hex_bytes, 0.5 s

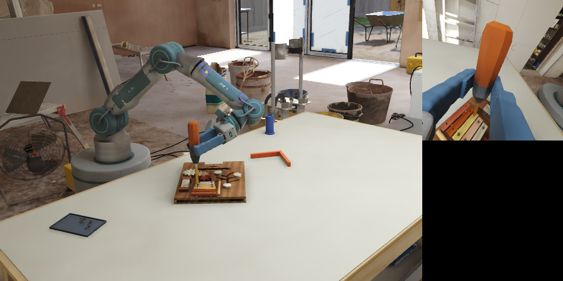R -91 534 1438, -86 33 -39, -41 0 91, 33. Base. Camera 713, -2 34 94, 100 5 0

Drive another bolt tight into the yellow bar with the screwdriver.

7D4800811800800800C85800800800
